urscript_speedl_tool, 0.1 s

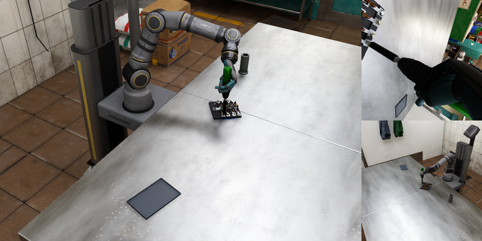R 153 799 1236, -69 54 -48, 66 20 -72, 0, tips 12 46 100, 18 49 101, 4 31 101. Base. Camera 949, 1 61 79, 100 -1 0

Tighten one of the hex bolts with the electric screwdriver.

speedl(in_tool([0.002, -0.015, 0.003, 0.00, 0.00, 0.00]), a=5)
rq_move(255)
set_thumb([0.000, 0.000, 0.000])
set_index([0.000, 0.000, 0.000])
set_middle([0.000, 0.000, 0.000])
set_base([0.000, 0.000, 0.00])
